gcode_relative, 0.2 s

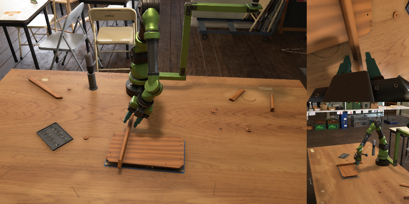R 310 -18 48, -3 -46 -89, -4 -89 46, 38. Camera 1165 121 830, -79 -4 -61, -6 100 1

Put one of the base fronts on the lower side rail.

G91 G1 X-0.5 Y-0.7 Z0.8 A13.3 B-0.6 C0.1 S38.0
